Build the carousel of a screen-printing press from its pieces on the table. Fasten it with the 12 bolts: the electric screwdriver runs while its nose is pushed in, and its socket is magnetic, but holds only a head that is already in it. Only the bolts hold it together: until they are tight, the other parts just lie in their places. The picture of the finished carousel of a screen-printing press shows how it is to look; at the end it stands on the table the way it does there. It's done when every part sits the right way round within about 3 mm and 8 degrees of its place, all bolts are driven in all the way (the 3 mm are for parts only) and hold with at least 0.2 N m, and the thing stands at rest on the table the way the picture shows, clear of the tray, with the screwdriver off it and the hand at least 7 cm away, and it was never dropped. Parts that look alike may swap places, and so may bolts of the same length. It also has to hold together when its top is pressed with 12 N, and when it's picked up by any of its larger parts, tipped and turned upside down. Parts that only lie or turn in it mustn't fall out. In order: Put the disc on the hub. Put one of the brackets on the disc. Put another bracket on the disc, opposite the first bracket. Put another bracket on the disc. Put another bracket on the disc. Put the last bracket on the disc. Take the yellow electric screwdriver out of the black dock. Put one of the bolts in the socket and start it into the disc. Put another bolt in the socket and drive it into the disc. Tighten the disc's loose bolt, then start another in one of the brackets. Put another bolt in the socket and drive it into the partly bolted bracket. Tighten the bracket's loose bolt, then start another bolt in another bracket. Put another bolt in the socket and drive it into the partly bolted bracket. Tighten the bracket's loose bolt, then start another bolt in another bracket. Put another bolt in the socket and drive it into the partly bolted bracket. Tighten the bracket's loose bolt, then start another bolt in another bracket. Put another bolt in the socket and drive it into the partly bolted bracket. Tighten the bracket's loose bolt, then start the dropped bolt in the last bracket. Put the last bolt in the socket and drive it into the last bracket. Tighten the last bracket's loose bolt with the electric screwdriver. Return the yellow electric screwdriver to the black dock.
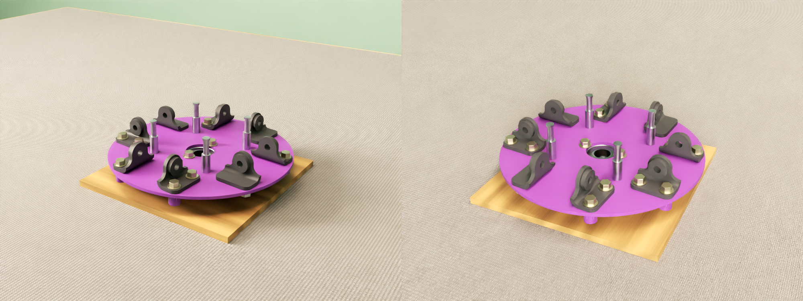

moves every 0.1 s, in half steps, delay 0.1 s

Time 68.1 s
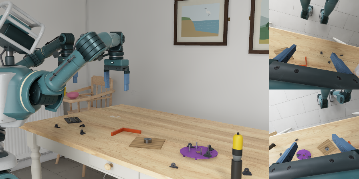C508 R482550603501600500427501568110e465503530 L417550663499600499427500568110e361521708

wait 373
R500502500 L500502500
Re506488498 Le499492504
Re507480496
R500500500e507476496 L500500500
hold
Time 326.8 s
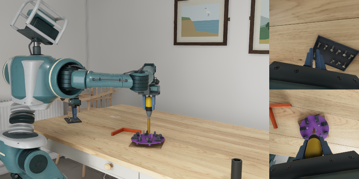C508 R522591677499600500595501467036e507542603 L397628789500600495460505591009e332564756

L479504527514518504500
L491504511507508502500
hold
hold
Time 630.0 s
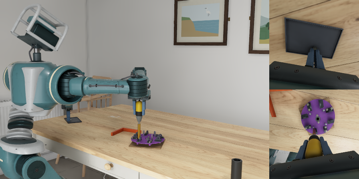C508 R509594664499600501595501467036e506546588 L387634797501600500534500406004e328584750

hold
hold
Re501524502
hold
R498500501
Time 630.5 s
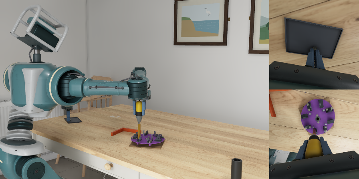C508 R509594664499600501595501467036e506549589 L387634797501600500534500406004e328585750

R499504502
R500512500
R500512500
R500514500
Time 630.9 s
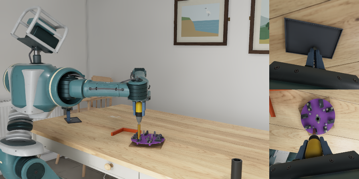C508 R509595664499600501595501467036e506549589 L387634797501600500533500406004e328585750

hold
hold
hold
hold
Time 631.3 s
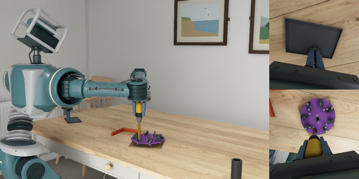C508 R508595664499600501595501467036e506549589 L387634797501600500534500406004e328585750

hold
hold
hold
hold
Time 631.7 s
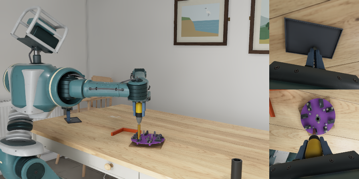C508 R509595664499600501595501467036e506549589 L387634797501600500534499406004e328585750

hold
hold
hold
hold
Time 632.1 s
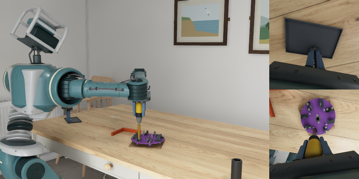C508 R509595664499600501595501467036e506549589 L387634797501600500534500406004e328585750

hold
R500502500 L498494501
R499490498 L498480501
R499478498 L507466494498502499500
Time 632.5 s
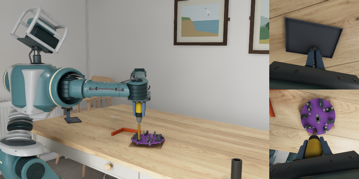C508 R509594664499600501595501468036e506549589 L387632797501600500534499406004e328585750

R500464500 L519462480492510494500
R497448505 L537470462484522488500
R491434511 L558484442474534481500
R474436524 L575494427468542474500
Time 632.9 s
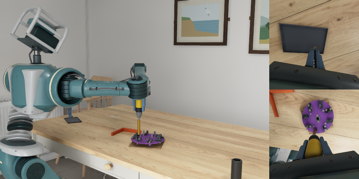C508 R507583665499600501594501467036e506546591 L397627787510598484514483403004e331585751

R450460550 L580494417466546468500
R434484569 L580494417467546466500
R430490576 L579496413469544463500
R431490578e499484584 L579498413472542460500
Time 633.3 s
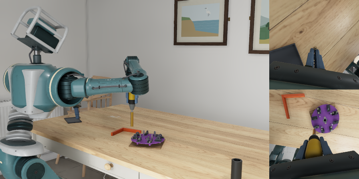C508 R495579677499600501595501467036e507544605 L412626771523589459480464409004e340591749

R430494576 L580496415473540456500
R430496576 L584494416474538453500
R429498579 L585494418476534451500
R428496581502500499500 L583494418477532448500
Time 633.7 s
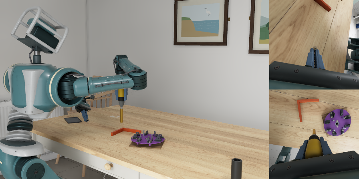C508 R479578696499600501595501467036e505541625 L432624750536565433439463430004e350598744

R428494581 L581492419476530446500
R431492578 L579488421480526445500
R433492579 L579486419482522443500
R433492579 L574484423482518445500
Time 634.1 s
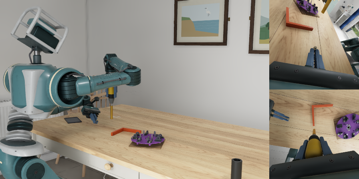C508 R466577711499600501595501467036e497539644 L448622735542541419418480447004e362605736

R436494574 L564486434484516451500
R446500559 L547482453487512462500
R470510532 L523476477494506479500
R491512511 L503478495
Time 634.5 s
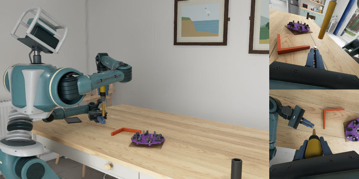C508 R455578724499600501595501467036e487537657 L457618725544521413411500455004e370607730

L498488501
hold
hold
hold
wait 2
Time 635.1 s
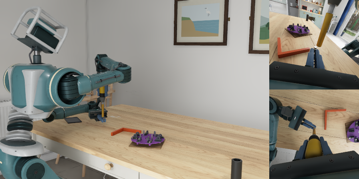C508 R455579724499600501595501467036e488538657 L457616725544521413411500455004e370607730

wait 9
L499500498
L497500497
L495498495e490500503
L495496495
L496494495
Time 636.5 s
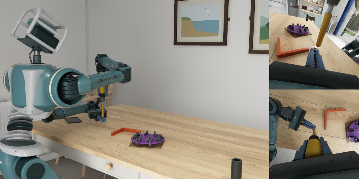C508 R455579724499600501595501467036e488538657 L456616724544521413411500455004e368607731

L497496497
L495498497
hold
hold
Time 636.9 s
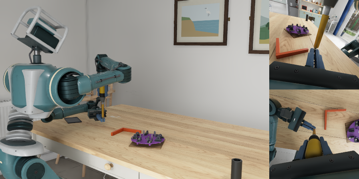C508 R455579724499600501595501467036e488538657 L456615723544521413411500455004e367608730

hold
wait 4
L499498498
L499492498
L500488500
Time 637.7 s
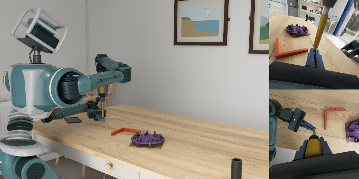C508 R455579724499600501595501467036e488538657 L456615723544522413411500455004e367608730

L501486502
L500484500
L500486500
hold
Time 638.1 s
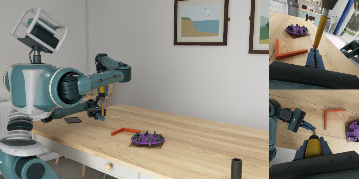C508 R455578724499600501595501467036e487537657 L455613723544522413411500455004e367607731

hold
hold
hold
hold
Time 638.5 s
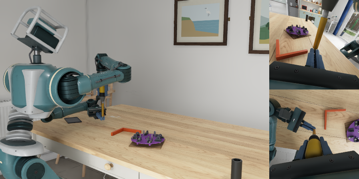C508 R455578724499600501595501467036e487537657 L456612723544522413411500455004e367607731

hold
hold
hold
hold
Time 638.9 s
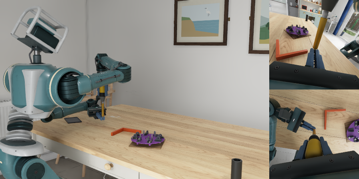C508 R455578724499600501595501467036e487537657 L456612723544522413411500455004e367607731

R500506500
L500496500
L500494500
hold
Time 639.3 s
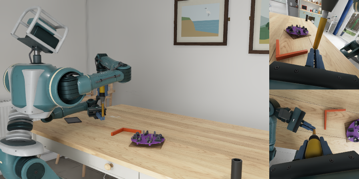C508 R455578724499600501595501467036e487537657 L456612723544522413411500455004e367607731

R500508500
R500506500
hold
hold
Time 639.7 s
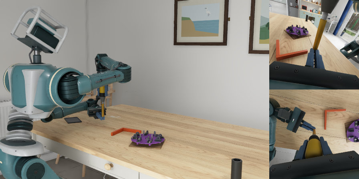C508 R455578724499600501594501467036e488538657 L456612723544522413411500455004e367607731

hold
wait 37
L500498500500500500514
hold
hold
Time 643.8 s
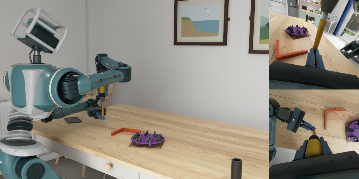C508 R455578724500600501594501467036e488538657 L456612723544522413411500455017e367607731

L500496500
R500492500 L495502505498500501500
R502474499 L488506518
R511466488 L485506527
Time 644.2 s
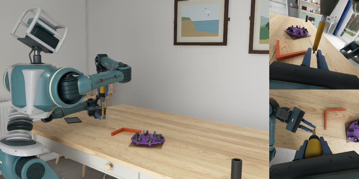C508 R455577724499600501595501467036e487537657 L455612725544521413411500455018e367607731

R529474465e526472461 L485504527
R547488441e542472436 L491502519
R558498427 L496502509
R563502422
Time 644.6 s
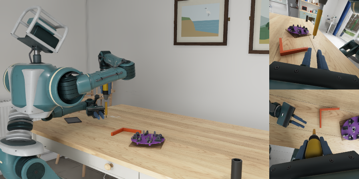C508 R465574711499600502595501467036e495533645 L453613729544521413411500455018e366606733

R562500420
R563502415
R563506415
R562508418
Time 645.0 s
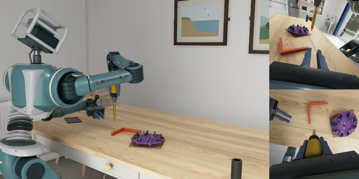C508 R479575693499600502595501467036e504536626 L453613729544521413411500455018e366606733

R559508416
R559508415
R562508412
R563508413e499510401
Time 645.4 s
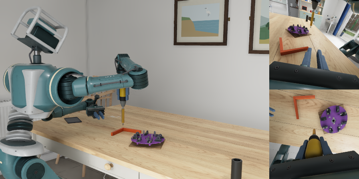C508 R492578674499600502595501467036e507540605 L453613729544521413411500455018e366606733

R564508417
R562512426
R560520433
R546532449
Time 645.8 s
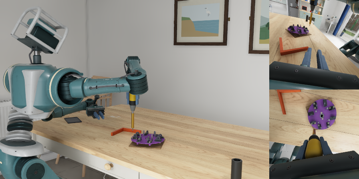C508 R503581661499600502595502467036e505543587 L453613729544521413411500455018e366606733

R522542475
R505542495
R500534500 L498500501
R500520500
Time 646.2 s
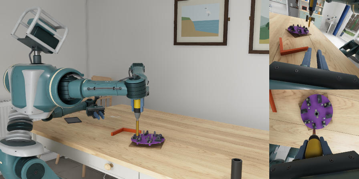C508 R506589657499600501595501467036e504546582 L453613729544521413411500455018e366606733

R500508500
hold
hold
hold
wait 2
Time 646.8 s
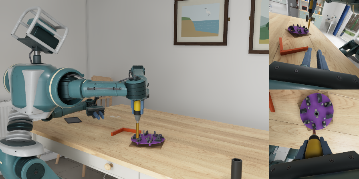C508 R506591657499600501595501467036e504547582 L452613729544521413411500455018e366606733

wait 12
R501498502
R501498504
R501500504
hold
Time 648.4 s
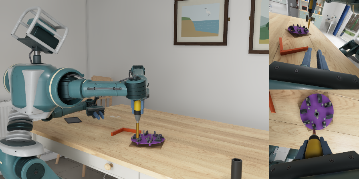C508 R507591658499600501595501467036e504547583 L452613729544521413411500455018e366606733

R501500502
hold
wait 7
R500500500
R500504500
